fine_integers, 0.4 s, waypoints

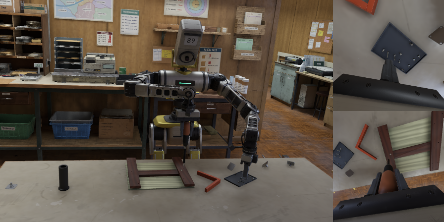R 455 -56 981, 1 1 -100, 0 -100 -1, 35. L 563 236 807, 0 -1 -100, -82 58 0, 0. Base. Camera 1879 -429 1515, -94 18 -28, 16 98 6
45465,-5635,98136,-31338,-39,-84,3458,56292,23588,80670,14409,-27890,75,0,0,0,0

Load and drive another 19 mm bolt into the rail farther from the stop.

45470,-5631,98286,-31335,-38,-93,2462,56299,23544,80672,14398,-27902,2,0,0,-2,-3
